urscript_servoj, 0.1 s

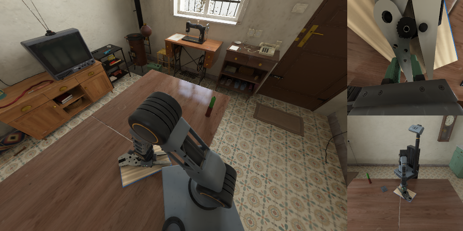R joints -55 35 131 1 15 155, 248 268 56, -1 -1 -100, 98 -17 0, 27. Torso joints 518. Base. Camera 15 157 779, 61 -8 -78, -13 -99 0
servoj([-0.9611, 0.6058, 2.2821, 0.0131, 0.2541, 2.7109])
rq_move(181)
set_torso([0.518])
set_base([0.000, 0.000, 0.0000])

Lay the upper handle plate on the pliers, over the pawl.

servoj([-0.9613, 0.6238, 2.2763, 0.0130, 0.2427, 2.7164])
rq_move(252)
